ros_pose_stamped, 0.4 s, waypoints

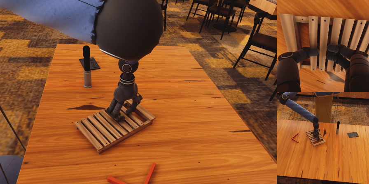R 651 -322 37, 0 0 -100, -98 -20 0, 22, tips 0 -23 158, 15 22 160, -15 22 160. Base. Camera 274 -962 708, 46 67 -58, 86 -50 10
pose: {position: {x: 0.6505, y: -0.3217, z: 0.0366}, orientation: {x: -0.776, y: 0.631, z: 0.000, w: 0.002}}
gripper: {position: 0.0222}
thumb: {thumb_x: 0.0000, thumb_y: -0.0227, thumb_z: 0.1581}
index: {index_x: 0.0152, index_y: 0.0221, index_z: 0.1603}
middle: {middle_x: -0.0152, middle_y: 0.0217, middle_z: 0.1602}
base: {forward: 0.0000, left: 0.0000, turn_left: 0.000}

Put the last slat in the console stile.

pose: {position: {x: 0.6498, y: -0.3216, z: 0.0573}, orientation: {x: -0.773, y: 0.634, z: 0.003, w: 0.003}}
gripper: {position: 0.0336}
thumb: {thumb_x: 0.0000, thumb_y: -0.0292, thumb_z: 0.1592}
index: {index_x: 0.0152, index_y: 0.0273, index_z: 0.1603}
middle: {middle_x: -0.0152, middle_y: 0.0271, middle_z: 0.1602}
